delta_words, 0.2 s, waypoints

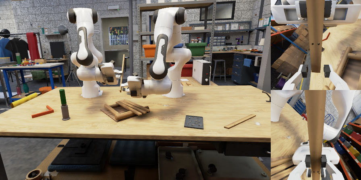R -100 187 1083, 99 0 -11, -7 -71 -70, 20. L -80 258 1008, -100 0 10, 7 71 70, 34. Camera 436, -1 26 96, 100 4 0

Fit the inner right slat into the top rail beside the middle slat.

R right 0 close 20 L left 8 away 1 tipaway 0
